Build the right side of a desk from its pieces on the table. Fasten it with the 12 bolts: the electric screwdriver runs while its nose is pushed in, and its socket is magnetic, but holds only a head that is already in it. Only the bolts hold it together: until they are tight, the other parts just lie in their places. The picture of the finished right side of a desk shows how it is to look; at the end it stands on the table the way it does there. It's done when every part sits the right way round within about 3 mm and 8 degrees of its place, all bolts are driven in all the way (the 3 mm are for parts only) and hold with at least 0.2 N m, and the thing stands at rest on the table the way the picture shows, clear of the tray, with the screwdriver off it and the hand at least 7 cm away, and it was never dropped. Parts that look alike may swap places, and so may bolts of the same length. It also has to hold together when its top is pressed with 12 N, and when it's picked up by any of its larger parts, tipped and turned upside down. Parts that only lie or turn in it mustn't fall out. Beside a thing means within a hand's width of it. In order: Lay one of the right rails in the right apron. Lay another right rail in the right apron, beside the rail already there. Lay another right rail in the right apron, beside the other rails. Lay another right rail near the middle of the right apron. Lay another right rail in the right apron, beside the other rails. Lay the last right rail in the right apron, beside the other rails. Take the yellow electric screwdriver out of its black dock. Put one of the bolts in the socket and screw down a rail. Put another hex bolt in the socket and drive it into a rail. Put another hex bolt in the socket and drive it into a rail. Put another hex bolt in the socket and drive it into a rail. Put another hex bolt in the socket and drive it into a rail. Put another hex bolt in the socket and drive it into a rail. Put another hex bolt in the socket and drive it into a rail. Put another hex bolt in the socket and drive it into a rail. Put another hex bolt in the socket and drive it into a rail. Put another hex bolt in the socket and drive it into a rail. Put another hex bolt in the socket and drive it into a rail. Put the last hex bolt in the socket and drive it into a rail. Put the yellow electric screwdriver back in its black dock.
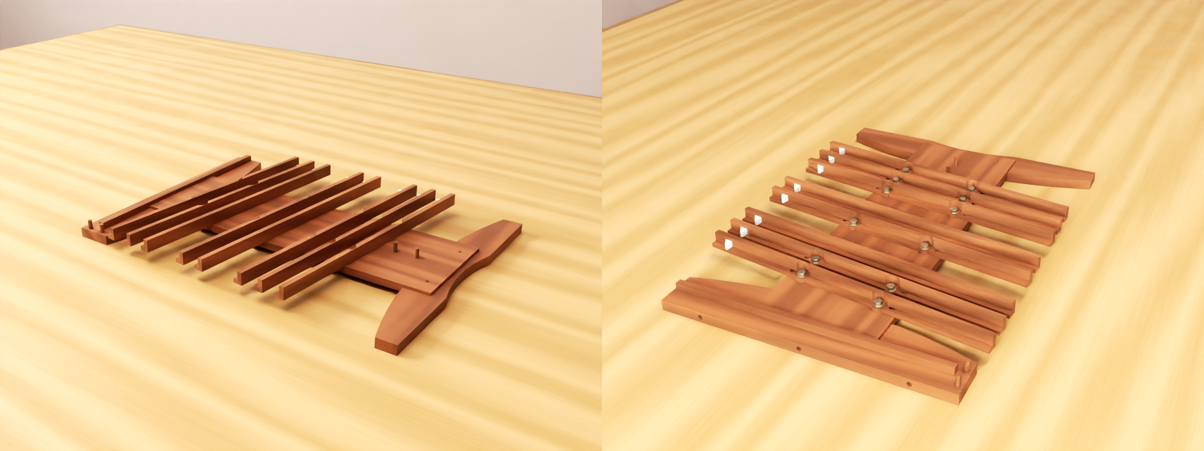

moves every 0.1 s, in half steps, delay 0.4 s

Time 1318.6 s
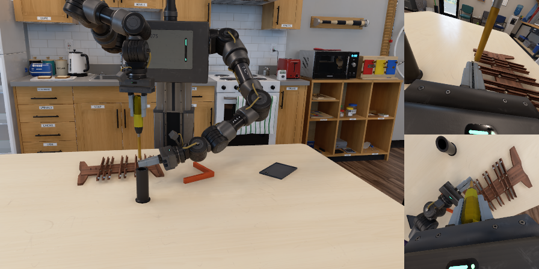C515 R449562535501600500401501516029e396471562 L448605533406520474474500596002e558559586

R497502497500476500500
R497502497500476500500
R499502498500478500500 L501498502
R500502500500482500500
R500502500500486500500
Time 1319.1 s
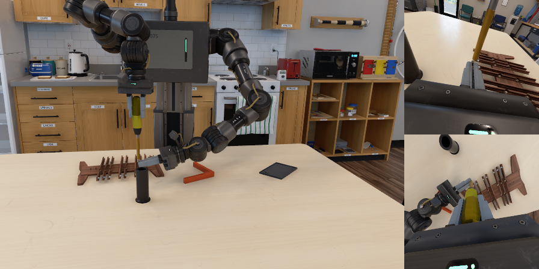C515 R447563534501600500400501500029e397470562 L448605533406521474474500596002e558559586

R500502500500492500500
R501502498500492500500
R502502499500490500500
R502502501498486501500
R499500504498486501500
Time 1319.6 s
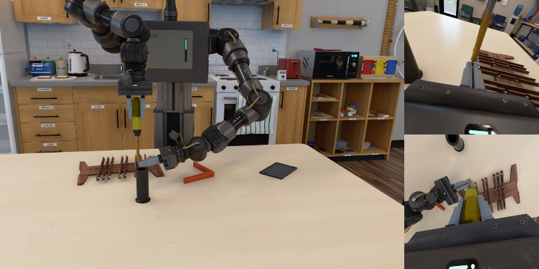C515 R447564533500600500401501485029e397470562 L448605533406521474474500596002e558559586

R497500505
R495500504500506500500
R496500501502518499500
R498502499502526499500
R499502498500524500500
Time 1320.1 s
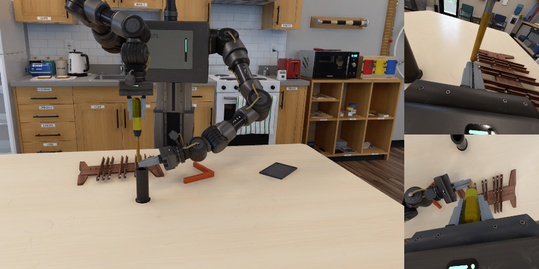C515 R448564534500600499403500476029e397470562 L448606533406521474474500597001e558559586

R502502499500518500500
R502502499498506501500 L500496500
R502502501498492501500
R501500502498486501500
R501500502500486500500
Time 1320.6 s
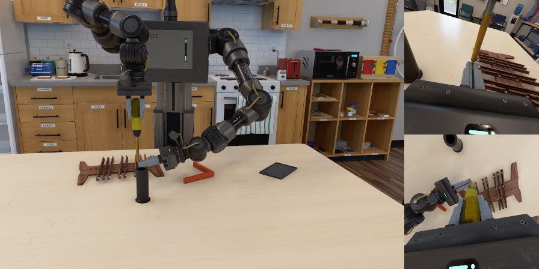C515 R447564533501600500400501494029e396471562 L448606533406521474474500596002e558559585

R500500500500490500500
hold
hold
hold
hold
